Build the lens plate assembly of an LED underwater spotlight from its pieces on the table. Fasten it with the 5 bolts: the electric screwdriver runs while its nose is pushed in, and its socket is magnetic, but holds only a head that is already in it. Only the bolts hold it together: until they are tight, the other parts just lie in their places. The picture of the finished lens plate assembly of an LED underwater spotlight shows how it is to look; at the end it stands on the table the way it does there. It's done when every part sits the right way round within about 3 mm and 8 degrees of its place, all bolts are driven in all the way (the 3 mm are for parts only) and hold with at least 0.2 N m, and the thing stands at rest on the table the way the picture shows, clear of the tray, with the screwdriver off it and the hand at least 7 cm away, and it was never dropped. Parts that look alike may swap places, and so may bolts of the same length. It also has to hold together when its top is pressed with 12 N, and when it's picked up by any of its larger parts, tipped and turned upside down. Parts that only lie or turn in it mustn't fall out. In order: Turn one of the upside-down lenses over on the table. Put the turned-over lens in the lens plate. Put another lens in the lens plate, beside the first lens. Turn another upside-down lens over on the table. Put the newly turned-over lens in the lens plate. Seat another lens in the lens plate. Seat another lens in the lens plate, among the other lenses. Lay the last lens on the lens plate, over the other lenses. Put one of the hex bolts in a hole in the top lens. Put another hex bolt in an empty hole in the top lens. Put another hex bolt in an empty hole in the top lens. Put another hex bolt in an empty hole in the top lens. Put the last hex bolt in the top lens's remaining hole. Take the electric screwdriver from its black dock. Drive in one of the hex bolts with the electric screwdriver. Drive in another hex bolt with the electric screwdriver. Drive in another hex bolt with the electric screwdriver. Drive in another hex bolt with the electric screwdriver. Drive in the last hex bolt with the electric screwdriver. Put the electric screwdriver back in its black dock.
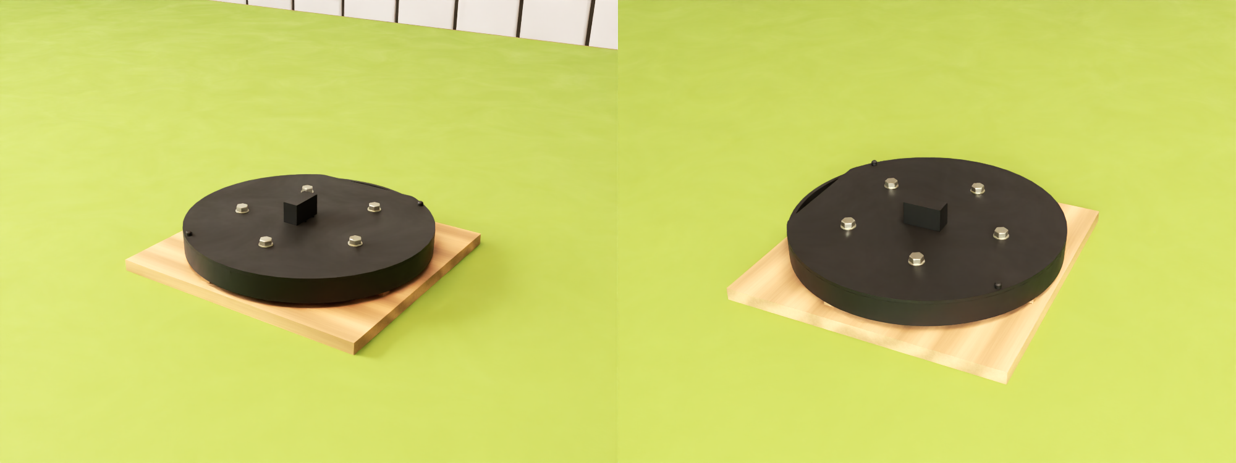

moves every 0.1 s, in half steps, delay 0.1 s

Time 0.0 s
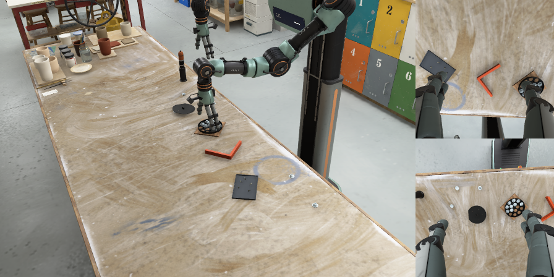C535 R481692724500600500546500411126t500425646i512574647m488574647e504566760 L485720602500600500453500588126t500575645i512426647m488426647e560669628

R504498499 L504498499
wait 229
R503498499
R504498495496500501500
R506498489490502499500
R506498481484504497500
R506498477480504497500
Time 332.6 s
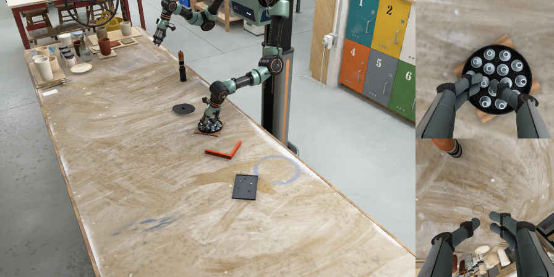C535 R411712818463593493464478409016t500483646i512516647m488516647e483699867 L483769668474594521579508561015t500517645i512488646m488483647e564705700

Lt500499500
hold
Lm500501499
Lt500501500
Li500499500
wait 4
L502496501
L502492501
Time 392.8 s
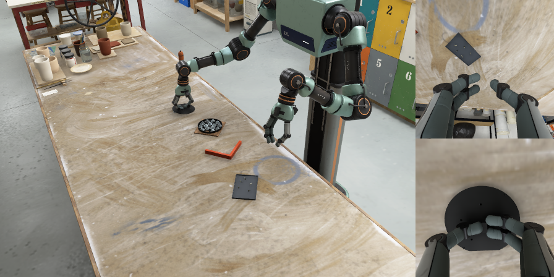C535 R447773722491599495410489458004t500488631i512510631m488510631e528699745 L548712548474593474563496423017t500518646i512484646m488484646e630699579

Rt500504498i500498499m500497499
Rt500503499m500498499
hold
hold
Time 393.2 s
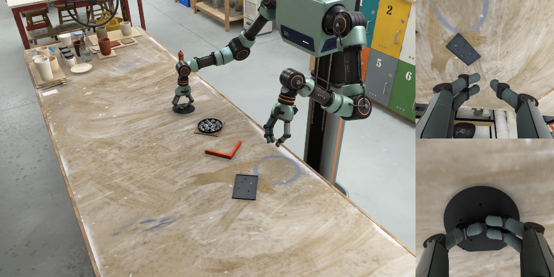C535 R447774722491599495410489458004t500488629i512510630m488510631e528700745 L548712548474593474563496423017t500518646i512484646m488484646e630699579

hold
hold
Ri500498499
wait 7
R500496500
R500494500
R502490501
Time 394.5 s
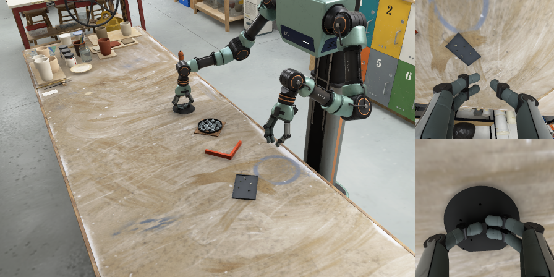C535 R447773722491599495410489458004t500488629i512509631m488510630e528699745 L548712548474593474563496423017t500518646i512484646m488484646e630699579

R502484501
R502478501
R502468501500498500500
R502458501500494500500
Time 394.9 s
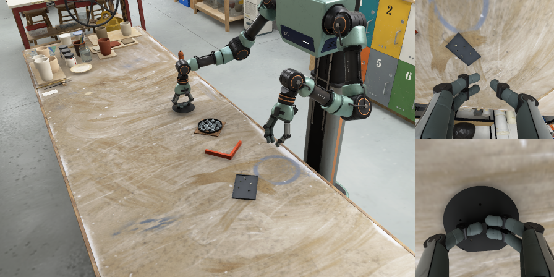C535 R447771722491599495410489458004t500488629i512509631m488510630e528699746 L548712548474593474563496423017t500518646i512484646m488484646e630699579

R502452501500488500500
R502448507501480498500
R504452514503470497500
R503464522504462495500
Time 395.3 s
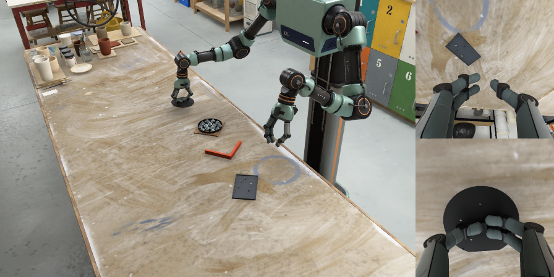C535 R447762722492599494414490450004t500488629i512509631m488510630e528698749 L548712548474593474563496423017t500518646i512484646m488484646e630699579

R505478527504456495500
R505488534504454495500
R506494538506454496500
R506498538505456498500
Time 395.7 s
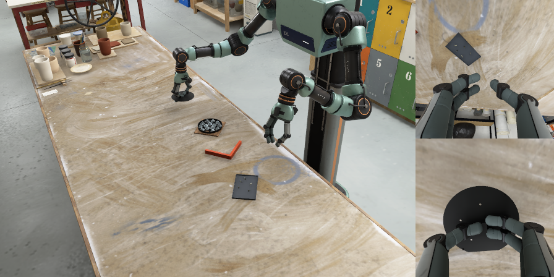C535 R448757728496600495432494427004t500488629i512509631m488510630e527696753 L548712548474593474563496423017t500518646i512484646m488484646e630699579

R506498536505456498500
R508498532505460498500
R507498528505466498500
R506498519503476499500i500498498
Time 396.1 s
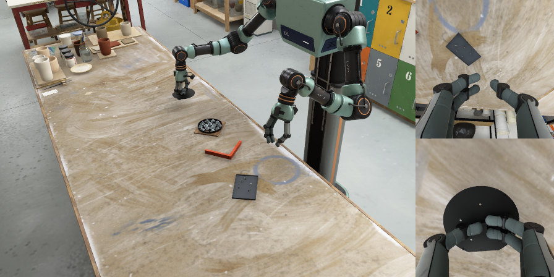C535 R449757735499600498458498409004t500488629i512509631m488510630e526694757 L548712548474593474563496423017t500518646i512484646m488484646e630699579

R502498511503486499500
hold
R502498501500498500500i500498499
Rm500498499
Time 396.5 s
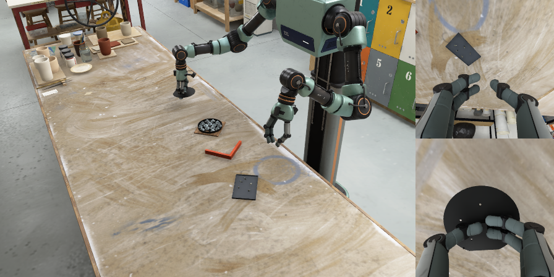C535 R449757738500600500469500405004t500488629i512509630m488510630e526694758 L548712548474593474563496423017t500518646i512484646m488484646e630699579

hold
hold
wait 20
Rt500502500
hold
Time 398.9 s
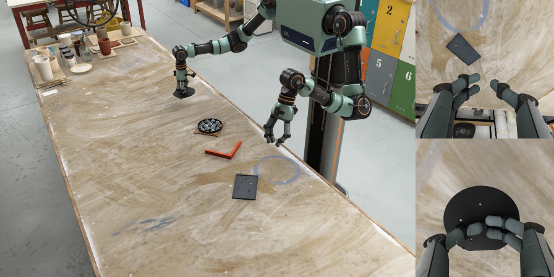C535 R449757738500600500469500405004t500488629i512509630m488510630e526694758 L548712548474593474563496423017t500518646i512484646m488484646e630699579

B500505500
Rt500502499 B500515499
B501529499
B501543498
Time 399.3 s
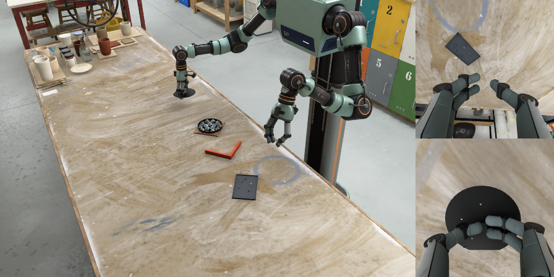C535 R450757737500600500469500405004t500488630i512509630m488510630e527694756 L548712547474593473563496423017t500518646i512484646m488484646e631699577

B501553498
B501562498
B502564498
B502565498
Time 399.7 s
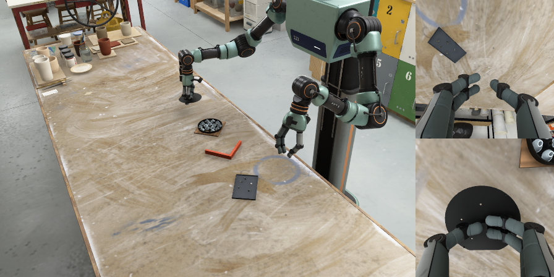C535 R460757718500600500469500405004t500488630i512509630m488510630e537694738 L557712528474593474563496422017t500518646i512484646m488484646e640699559

B502563497
Ri500498500 B501557498
B501547498
B501536499
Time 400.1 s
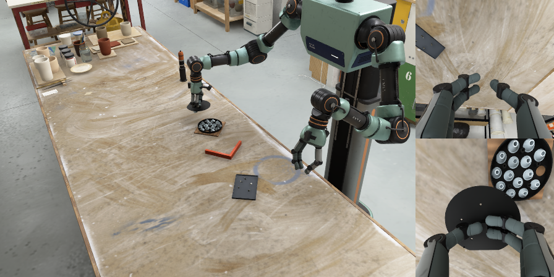C535 R472757697500600500468500405004t500488630i512510630m488510630e549694716 L568712505473593474562496422017t500518646i512484646m488484646e650699536

Ri500498499 B500522499
hold
hold
hold
